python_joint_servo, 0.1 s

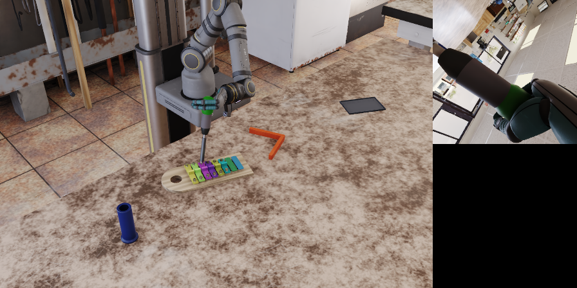R joints -27 26 -42 123 -104 76 73, 392 -282 224, -48 -88 5, 84 -44 32, 0, tips 13 35 102, 17 40 103, 4 36 101. Torso joints 424. Base. Camera 1393 -1051 967, -62 53 -58, 66 75 -3
arm.servo_j([-0.466, 0.450, -0.728, 2.145, -1.813, 1.333, 1.270])
arm.gripper.move(0.000)
arm.move_thumb(0.013, 0.035, 0.102)
arm.move_index(0.017, 0.040, 0.103)
arm.move_middle(0.004, 0.036, 0.101)
torso.move(0.424)
base.move(0.000, 0.000, 0.000)

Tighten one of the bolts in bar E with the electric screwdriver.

arm.servo_j([-0.459, 0.466, -0.723, 2.142, -1.808, 1.327, 1.283])
arm.move_thumb(0.019, 0.055, 0.093)
arm.move_index(0.015, 0.019, 0.089)
arm.move_middle(0.004, 0.035, 0.099)
